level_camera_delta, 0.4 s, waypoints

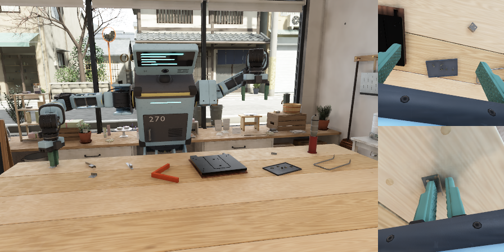R -666 424 1160, 0 100 0, 31 0 95, 14. L 335 131 1284, 1 100 0, 99 -1 15, 110. Base. Camera 1201, 0 21 98, 100 1 0

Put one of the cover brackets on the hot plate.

R500499500500500500486
